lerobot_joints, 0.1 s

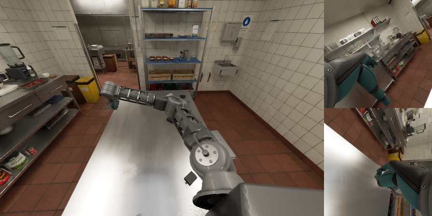R joints 59 75 -44 83 46 -87 3, 514 -675 1078, -35 -46 -82, 93 -30 -23, 0, tips 33 78 94, 28 106 124, 5 40 64, -10 37 59. L joints 78 77 -74 125 49 -38 45, 570 240 1129, 47 -17 -86, -80 32 -50, 96, tips 15 12 123, 22 -106 124, 4 -106 125, -12 -107 122. Torso joints 351. Base. Head -85 37. Camera 168 -87 1531, 7 -80 -60, -100 -9 0
{"right_j1.pos": 58.8, "right_j2.pos": 75.3, "right_j3.pos": -44.5, "right_j4.pos": 82.9, "right_j5.pos": 46.2, "right_j6.pos": -87.2, "right_j7.pos": 3.1, "right_grip.pos": 0, "right_thumb_x.pos": 32.7, "right_thumb_y.pos": 77.8, "right_thumb_z.pos": 94.2, "right_index_x.pos": 28.5, "right_index_y.pos": 105.5, "right_index_z.pos": 124.3, "right_middle_x.pos": 5.4, "right_middle_y.pos": 39.8, "right_middle_z.pos": 64.1, "right_ring_x.pos": -9.6, "right_ring_y.pos": 37.5, "right_ring_z.pos": 58.7, "left_j1.pos": 78.2, "left_j2.pos": 77.2, "left_j3.pos": -73.9, "left_j4.pos": 125.1, "left_j5.pos": 48.8, "left_j6.pos": -38.3, "left_j7.pos": 45.2, "left_grip.pos": 100, "left_thumb_x.pos": 15.0, "left_thumb_y.pos": 12.2, "left_thumb_z.pos": 123.0, "left_index_x.pos": 21.6, "left_index_y.pos": -105.6, "left_index_z.pos": 124.1, "left_middle_x.pos": 4.1, "left_middle_y.pos": -105.8, "left_middle_z.pos": 125.3, "left_ring_x.pos": -12.3, "left_ring_y.pos": -106.7, "left_ring_z.pos": 122.0, "t1.pos": 351.3, "forward.pos": 0.0, "left.pos": 0.0, "turn_left.pos": 0.0, "pan.pos": -85.0, "tilt.pos": 36.6}

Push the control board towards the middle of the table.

{"right_j1.pos": 56.0, "right_j2.pos": 79.0, "right_j3.pos": -44.6, "right_j4.pos": 80.6, "right_j5.pos": 44.3, "right_j6.pos": -84.7, "right_j7.pos": 6.2, "right_grip.pos": 0, "right_thumb_x.pos": 32.8, "right_thumb_y.pos": 77.9, "right_thumb_z.pos": 94.0, "right_index_x.pos": 28.7, "right_index_y.pos": 109.9, "right_index_z.pos": 121.8, "right_middle_x.pos": 5.4, "right_middle_y.pos": 39.8, "right_middle_z.pos": 64.0, "right_ring_x.pos": -9.6, "right_ring_y.pos": 37.5, "right_ring_z.pos": 58.6, "left_j1.pos": 78.2, "left_j2.pos": 77.3, "left_j3.pos": -73.9, "left_j4.pos": 125.1, "left_j5.pos": 48.8, "left_j6.pos": -38.3, "left_j7.pos": 45.2, "left_grip.pos": 100, "left_thumb_x.pos": 15.1, "left_thumb_y.pos": 12.3, "left_thumb_z.pos": 123.3, "left_index_x.pos": 21.5, "left_index_y.pos": -105.1, "left_index_z.pos": 124.5, "left_middle_x.pos": 4.1, "left_middle_y.pos": -105.6, "left_middle_z.pos": 125.3, "left_ring_x.pos": -12.3, "left_ring_y.pos": -106.7, "left_ring_z.pos": 122.0, "t1.pos": 351.2, "forward.pos": -0.1, "left.pos": 0.0, "turn_left.pos": 0.0, "pan.pos": -84.9, "tilt.pos": 36.6}
